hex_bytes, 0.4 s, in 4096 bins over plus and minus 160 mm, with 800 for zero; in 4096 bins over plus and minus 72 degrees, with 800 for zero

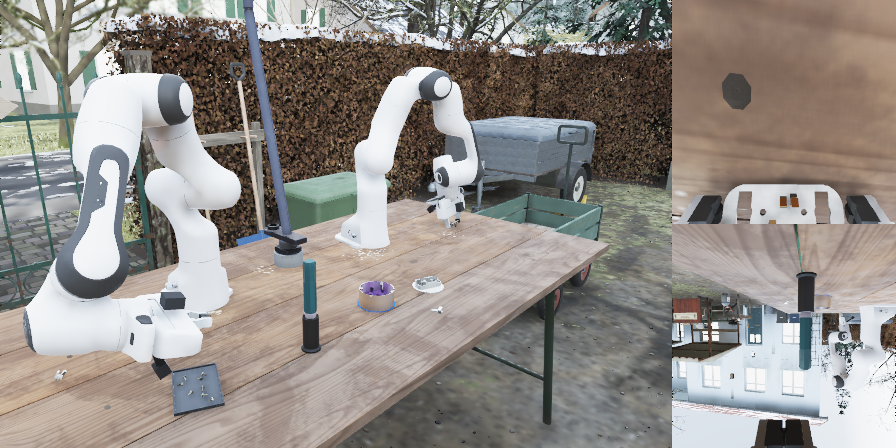R -254 446 817, 81 23 54, -55 0 83, 2. L 497 609 1956, 20 97 -15, 61 0 79, 80. Camera 1387, 0 30 95, 100 0 0

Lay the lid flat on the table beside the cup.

800800800800800800FFF7FF801803800800800800
